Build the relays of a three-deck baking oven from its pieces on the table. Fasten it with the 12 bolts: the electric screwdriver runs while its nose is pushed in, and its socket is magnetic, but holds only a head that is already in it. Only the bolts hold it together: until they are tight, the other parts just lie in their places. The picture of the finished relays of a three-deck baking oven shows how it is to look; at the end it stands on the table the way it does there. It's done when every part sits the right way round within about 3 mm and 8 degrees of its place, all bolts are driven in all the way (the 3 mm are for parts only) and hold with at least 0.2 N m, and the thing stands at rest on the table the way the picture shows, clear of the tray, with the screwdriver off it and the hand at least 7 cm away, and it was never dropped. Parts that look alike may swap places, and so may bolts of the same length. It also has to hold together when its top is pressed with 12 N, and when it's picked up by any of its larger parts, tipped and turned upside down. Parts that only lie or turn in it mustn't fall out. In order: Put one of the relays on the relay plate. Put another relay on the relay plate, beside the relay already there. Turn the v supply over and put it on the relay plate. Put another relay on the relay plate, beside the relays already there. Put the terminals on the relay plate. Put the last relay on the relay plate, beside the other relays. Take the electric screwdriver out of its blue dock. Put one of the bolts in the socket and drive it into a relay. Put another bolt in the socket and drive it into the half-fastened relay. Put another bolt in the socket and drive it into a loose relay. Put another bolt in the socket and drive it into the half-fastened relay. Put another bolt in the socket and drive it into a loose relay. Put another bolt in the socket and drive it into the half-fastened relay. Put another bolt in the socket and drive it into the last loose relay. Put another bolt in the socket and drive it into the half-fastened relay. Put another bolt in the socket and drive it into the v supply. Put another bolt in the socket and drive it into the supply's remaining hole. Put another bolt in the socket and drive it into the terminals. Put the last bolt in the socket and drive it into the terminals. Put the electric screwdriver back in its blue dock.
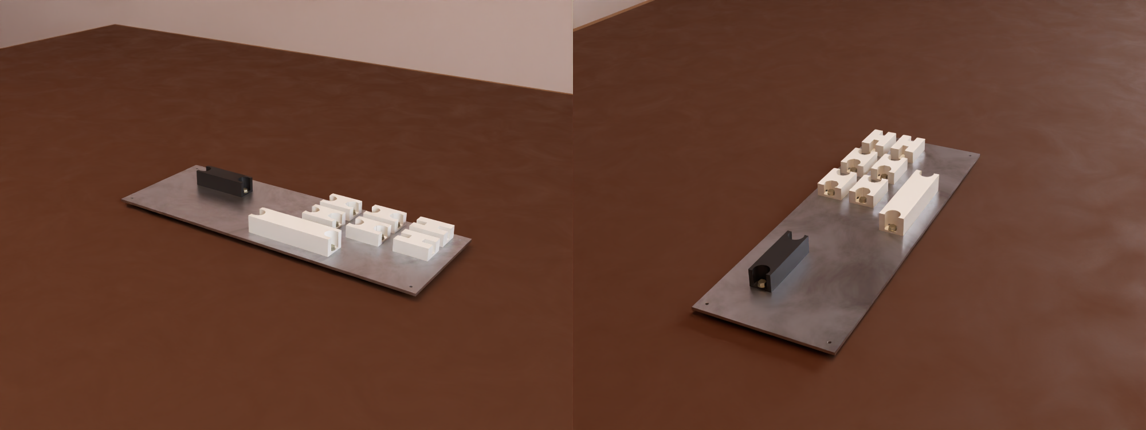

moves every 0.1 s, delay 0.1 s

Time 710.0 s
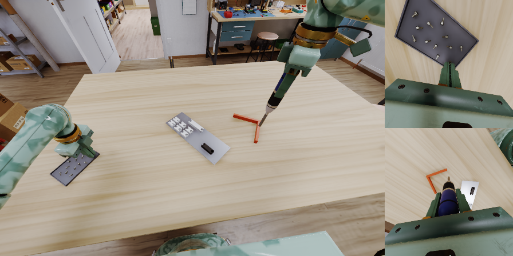C551 R559561335501600500454500411033e613519288 L395624316495600500510500600002e379582246

R466500500 L533484505504525517500
R459499501 L540486508507530520500e518510516
R453498501 L545489510511534522500
R450499500 L549492512515536522500
R448501499500499500500 L552495514518537520500
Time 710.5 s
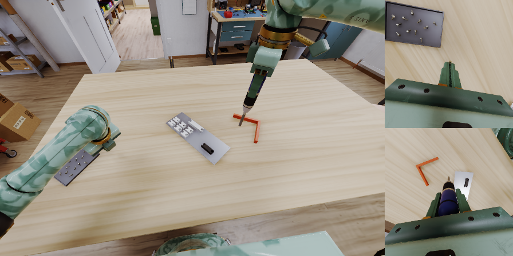C551 R535561335501600500454501411033e597514299 L417617321464589529564500577002e389587254

R447501500 L554495513521538517500
R446501502501499501500 L554494512524538514500
R446500500 L555493511526539510500
R448498498 L558493511527539507500e484482505
R450499497 L561493509527538503500
